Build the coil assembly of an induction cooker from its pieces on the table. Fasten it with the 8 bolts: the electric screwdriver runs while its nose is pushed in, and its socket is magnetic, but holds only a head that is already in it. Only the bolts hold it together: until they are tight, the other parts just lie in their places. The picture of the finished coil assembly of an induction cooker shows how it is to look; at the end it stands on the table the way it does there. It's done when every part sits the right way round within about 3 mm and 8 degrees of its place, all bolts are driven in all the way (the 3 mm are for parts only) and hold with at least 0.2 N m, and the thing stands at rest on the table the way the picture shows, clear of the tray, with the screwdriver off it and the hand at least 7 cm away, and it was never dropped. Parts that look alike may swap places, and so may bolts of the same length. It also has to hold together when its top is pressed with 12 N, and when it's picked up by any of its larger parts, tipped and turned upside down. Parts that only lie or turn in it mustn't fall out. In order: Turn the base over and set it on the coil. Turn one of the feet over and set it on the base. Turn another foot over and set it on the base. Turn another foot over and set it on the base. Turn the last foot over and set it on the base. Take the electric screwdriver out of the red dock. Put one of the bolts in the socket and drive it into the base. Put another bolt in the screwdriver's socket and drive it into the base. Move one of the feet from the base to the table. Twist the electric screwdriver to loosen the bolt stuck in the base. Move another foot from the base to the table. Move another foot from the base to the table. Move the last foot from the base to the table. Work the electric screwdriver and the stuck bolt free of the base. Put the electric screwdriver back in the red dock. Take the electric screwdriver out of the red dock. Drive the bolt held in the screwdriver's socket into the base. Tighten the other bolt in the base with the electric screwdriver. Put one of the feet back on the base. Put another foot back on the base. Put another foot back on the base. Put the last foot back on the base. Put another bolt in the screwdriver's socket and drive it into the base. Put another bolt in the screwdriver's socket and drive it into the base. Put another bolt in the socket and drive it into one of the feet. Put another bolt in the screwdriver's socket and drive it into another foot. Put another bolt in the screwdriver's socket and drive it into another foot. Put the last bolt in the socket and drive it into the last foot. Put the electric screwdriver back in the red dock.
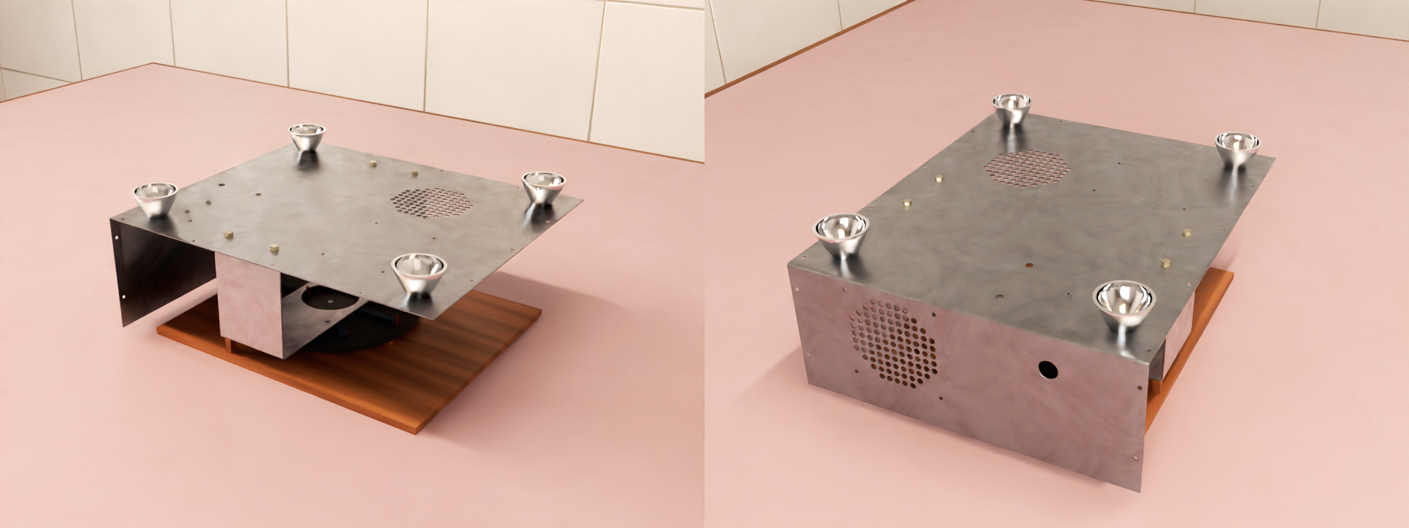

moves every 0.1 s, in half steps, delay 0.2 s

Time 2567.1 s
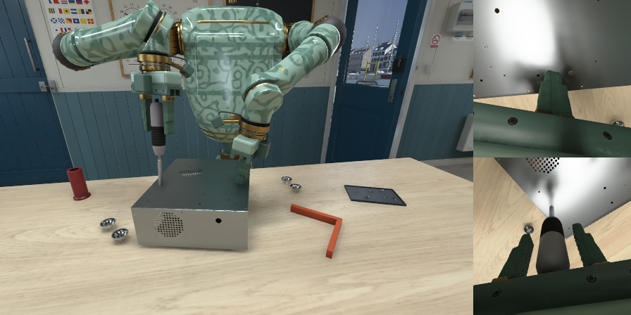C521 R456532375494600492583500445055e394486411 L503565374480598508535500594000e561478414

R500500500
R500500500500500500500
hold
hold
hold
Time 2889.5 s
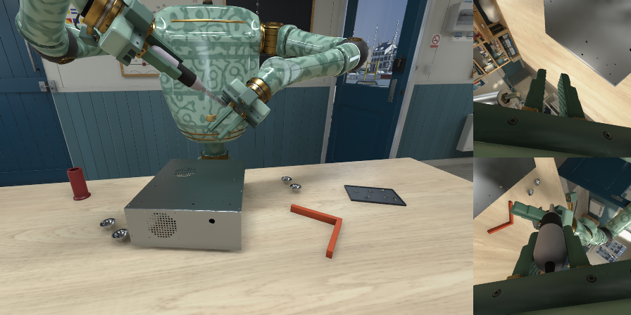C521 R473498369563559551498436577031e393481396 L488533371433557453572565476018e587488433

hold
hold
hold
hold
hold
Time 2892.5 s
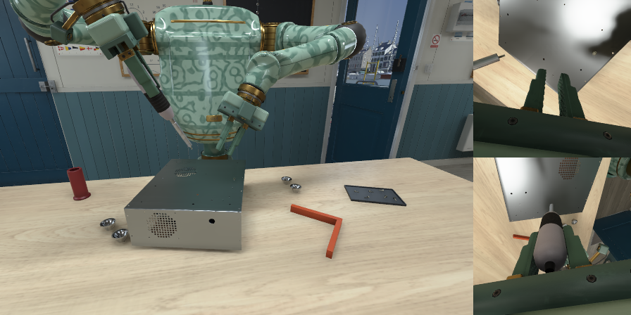C521 R461510361532590528470481594031e392471395 L494547375460587472588545514018e577478423

R479528485479474515500 L513528513523484477500
R479526485480474517500 L512528512522484478500
R476524484480474517500 L511526510521484476500
R475522485480474517500 L511524510520484474500
R475518485482476517500 L510524508518484475500
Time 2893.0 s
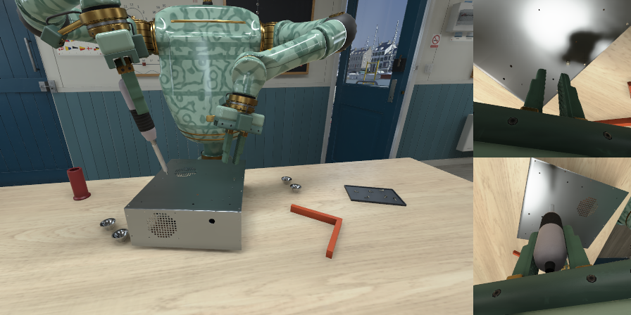C521 R454519355511599512447496585031e392468395 L498555378486598490591517537018e566475417

R479518485486478515500 L508524509515486479500
R487520489490484511500 L507524508509492488500
R492520498 L505524504503496493500
R497514502499498503500 L504516502501498497500
hold
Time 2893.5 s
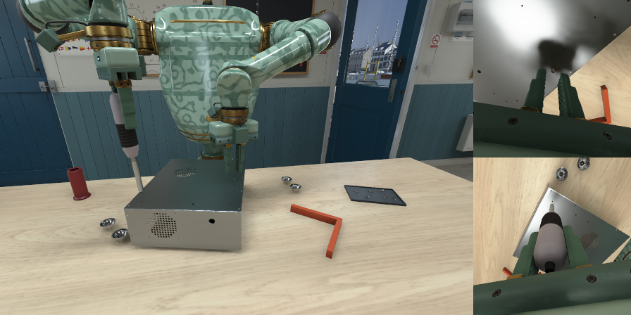C521 R450525352500600503436498577031e392468395 L499562380499600499589501546018e557476413

hold
L499498503
hold
hold
hold
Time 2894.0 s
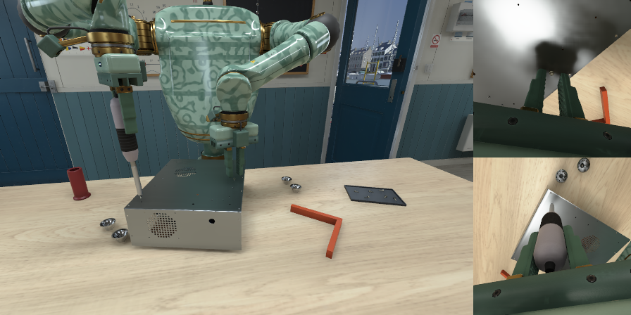C521 R450526353499600503435497576031e393468395 L500562380499600499588501547018e557477413

hold
hold
hold
hold
hold
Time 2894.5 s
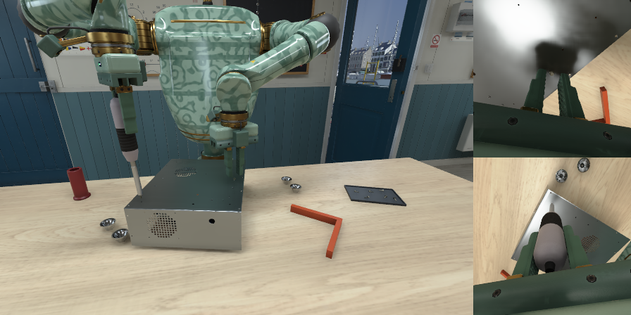C521 R450526353499600503436497576031e393468395 L500562380499600499588501547018e557477413

hold
hold
hold
hold
hold
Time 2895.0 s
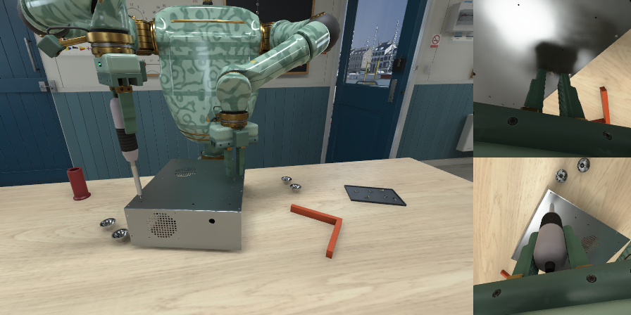C521 R450526353499600503436497576031e393468395 L500562380499600499588501547018e557477413

hold
hold
hold
hold
hold
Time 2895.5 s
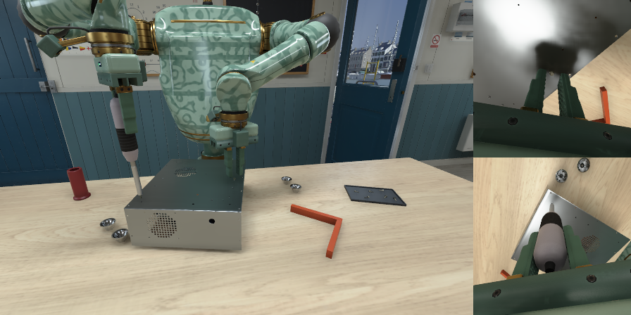C521 R450526353499600503436497576031e393468395 L500562380499600499588501547018e557477413

hold
hold
hold
hold
hold
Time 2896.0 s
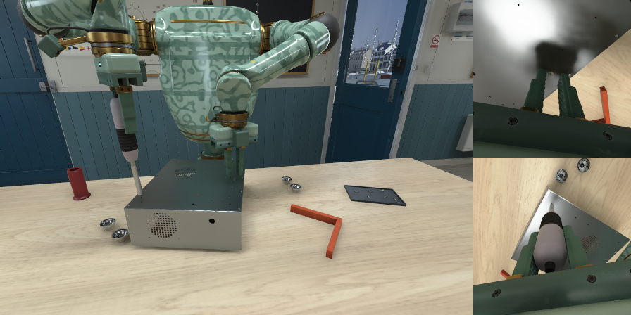C521 R450526353499600503436497576031e393468395 L500562380499600499588501547018e557477413

hold
hold
hold
hold
hold
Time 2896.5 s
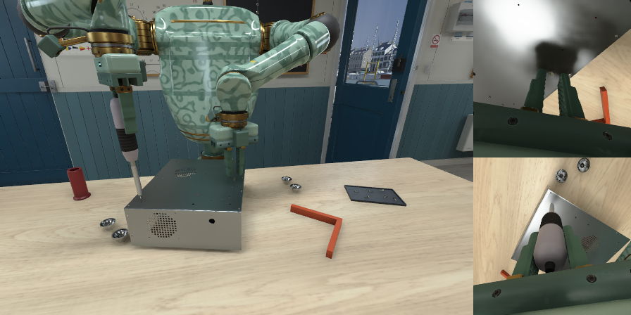C521 R450526353499600503436497576031e393468395 L500562380499600499588501547018e557477413

hold
hold
hold
hold
hold
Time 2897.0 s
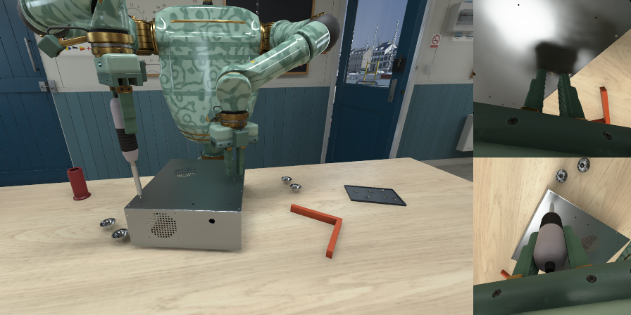C521 R450526353499600503436497576031e393468395 L500562380499600499588501547018e557477413

hold
hold
hold
hold
hold
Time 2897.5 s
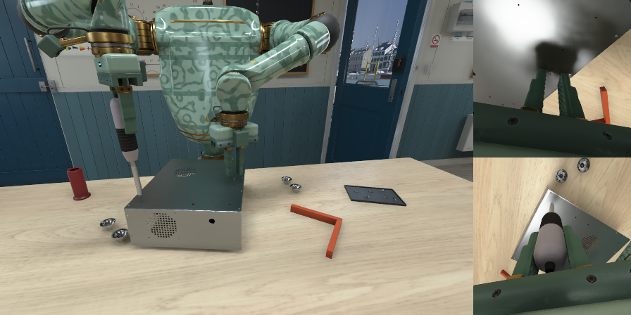C521 R450526353499600503436497576031e393468395 L500562380499600499588501547018e557477413

hold
hold
hold
hold
hold
hold
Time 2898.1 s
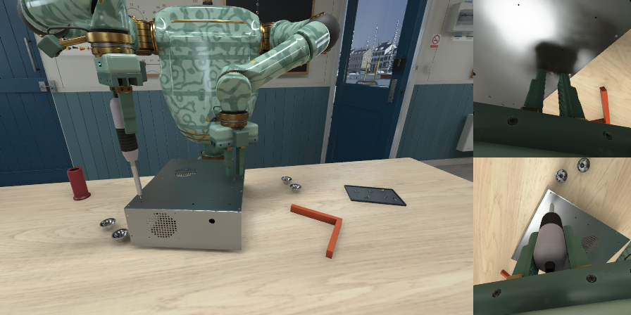C521 R450526353499600503436497576031e393468395 L500562380499600499588501547018e557477413

hold
L501502502500500500503
L498508501
L498510501
L498510501500500500495
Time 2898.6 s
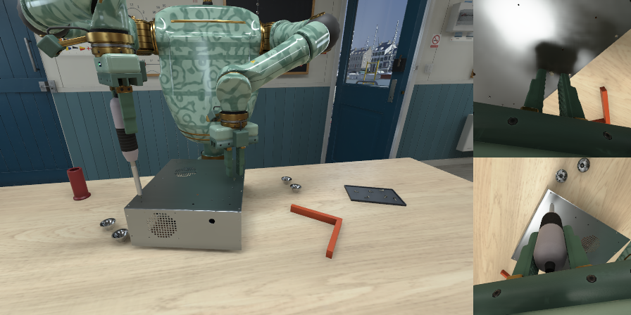C521 R450526353499600503436497576031e393468395 L500563380499600499588501547021e556477413

L499510503
L499508503
L500504500
L500502500
hold
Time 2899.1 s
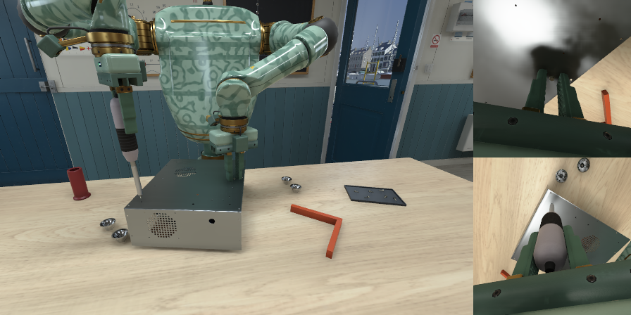C521 R450526353499600503436497576031e393468395 L499566380499600499588501547016e556479413

hold
hold
hold
hold
hold
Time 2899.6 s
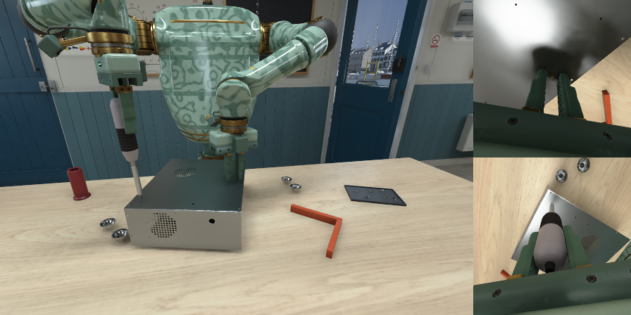C521 R450526353499600503436497576031e393468395 L499566380500600499588501547016e556479413

hold
Le505514504
Re498508501
L501500502500500500493
hold
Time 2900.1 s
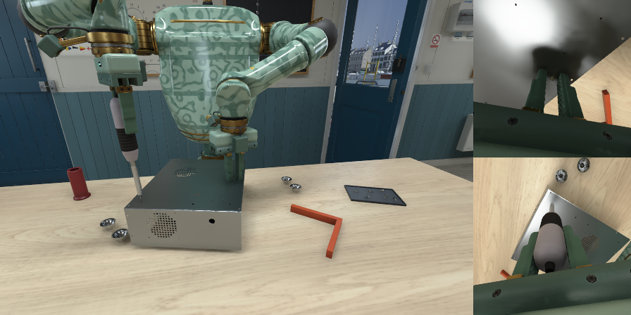C521 R450526353499600503435497576031e393469395 L499566380500600499589501547016e556481414

hold
L498500501500500500497
hold
hold
hold
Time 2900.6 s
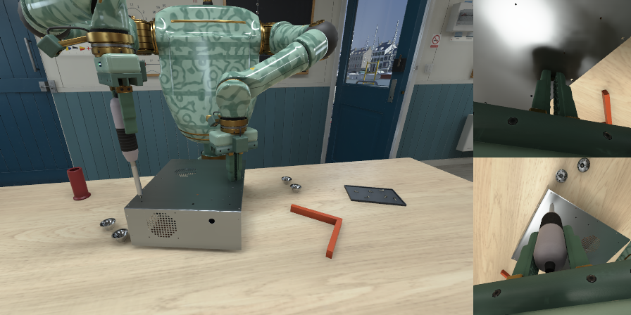C521 R450526353499600503435497576031e393469395 L499566380500600500589500546006e556481414

L501500502500500500497
hold
hold
hold
Le504510502
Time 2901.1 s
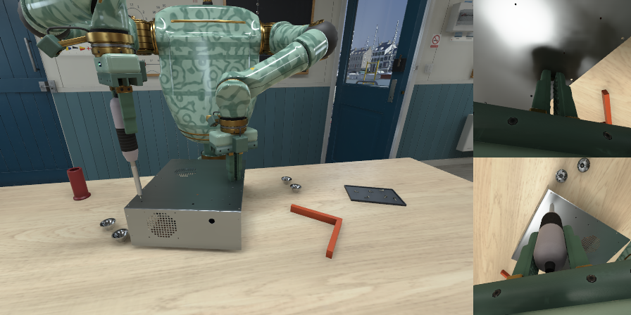C521 R450526353499600503436497576031e393469395 L499566380500600500589500546006e556481414

hold
hold
hold
L498502501
L498504501
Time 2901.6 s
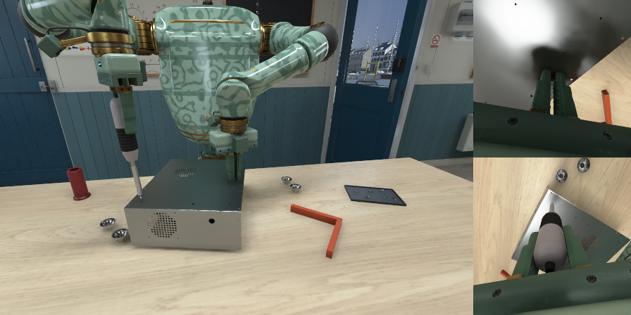C521 R450526353499600503435497576031e393469395 L499566380500600500589500546006e557482414

L498506501
L498508501
hold
L499510503
hold
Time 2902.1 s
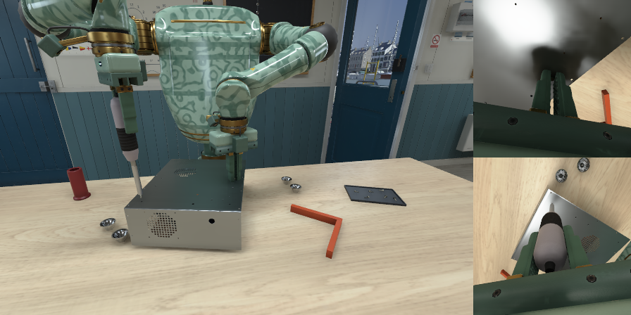C521 R450525353499600503435497576031e393469395 L499566380500600499589500547006e556482414

hold
hold
hold
hold
hold
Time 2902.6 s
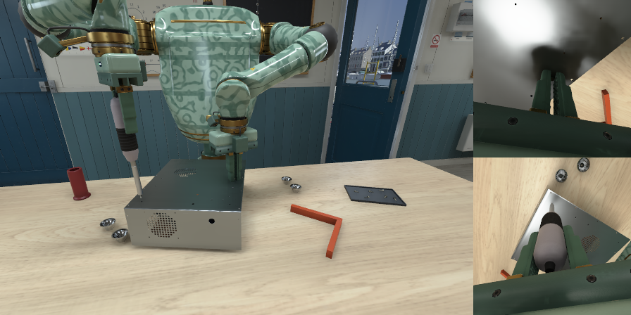C521 R450525353499600503435497576031e393469395 L499566380500600499589500547006e556482414

hold
hold
hold
hold
hold
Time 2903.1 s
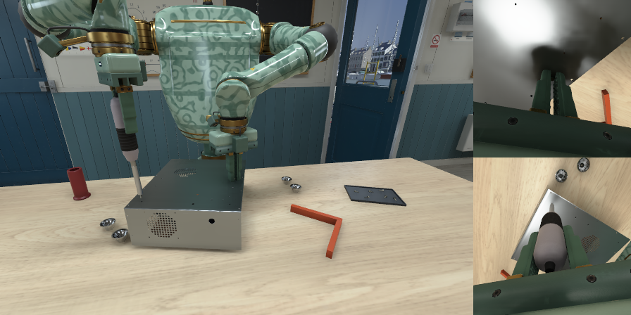C521 R450525353499600503435497576031e393469395 L499566380500600499589500547006e556482414

hold
L501510502
hold
hold
hold
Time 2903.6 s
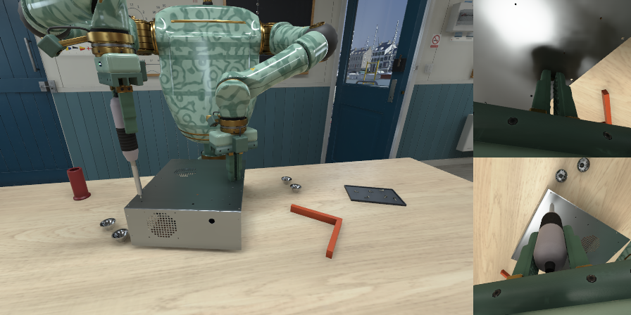C521 R450525353499600503436497576031e393469395 L499566380500600499589500546006e557482414

hold
hold
hold
hold
hold
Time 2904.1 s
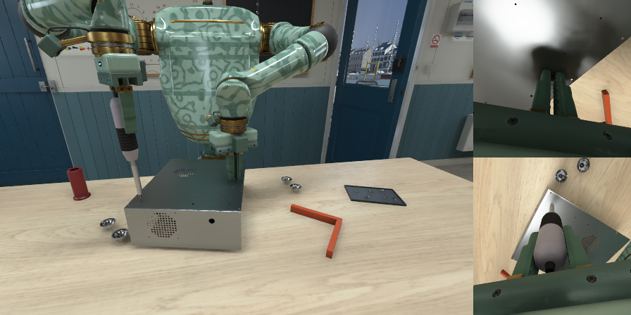C521 R450525353499600503436497576031e393469395 L499566380500600499589500546006e557482414

hold
hold
hold
L501512502
hold
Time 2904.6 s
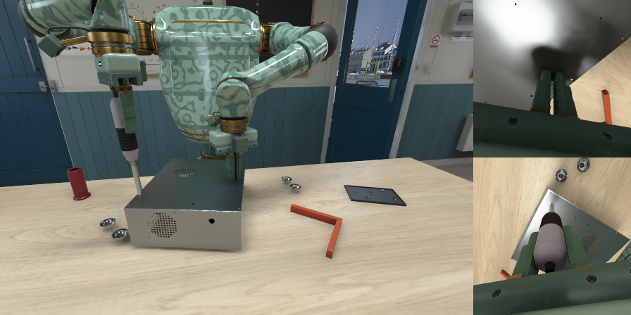C521 R450525353499600503435497576031e393469395 L499566380500600499589500546006e557482414

L502514503
hold
L500514504
hold
hold
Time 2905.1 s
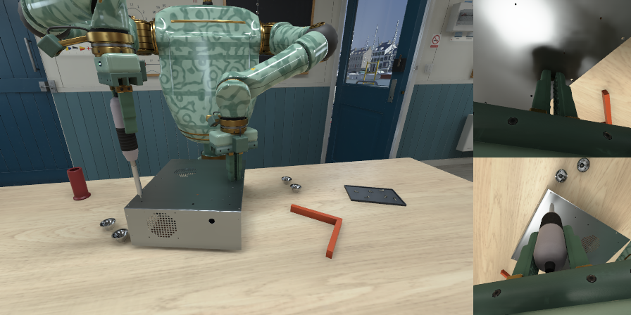C521 R450525353499600503436497576031e393469395 L499566380500600499589500547006e557482414

hold
hold
hold
hold
hold
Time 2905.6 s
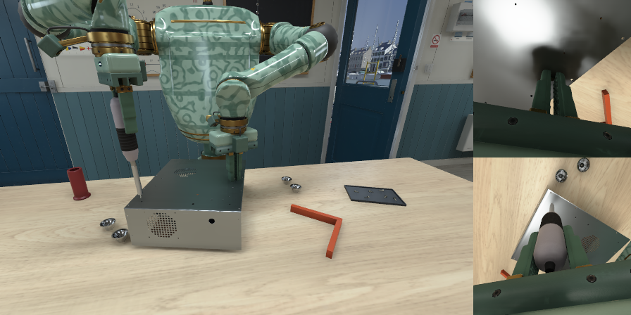C521 R450525353499600503435497576031e393469395 L499566380500600499589500547006e557482414

hold
hold
hold
hold
hold
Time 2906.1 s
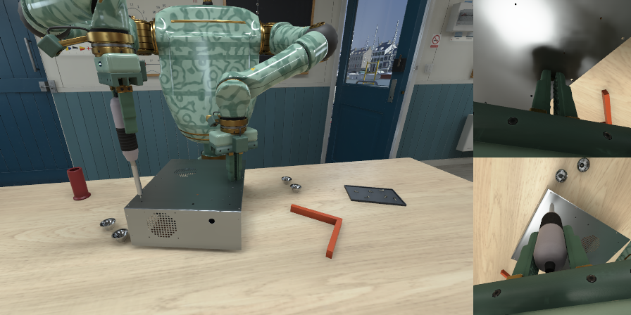C521 R450525353499600503435497576031e393469395 L499566380500600499589500547006e557482414

hold
hold
hold
hold
hold
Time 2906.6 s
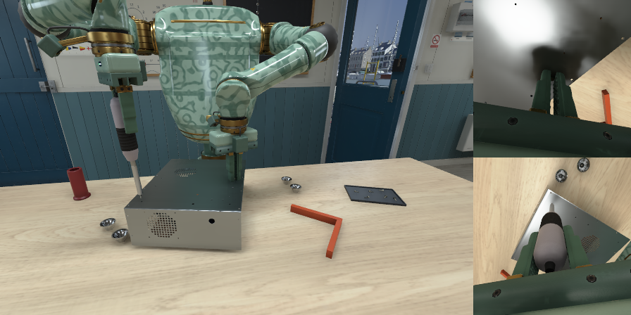C521 R450525353499600503435497576031e393469395 L499566380500600499589500547006e557482414

hold
hold
hold
hold
hold
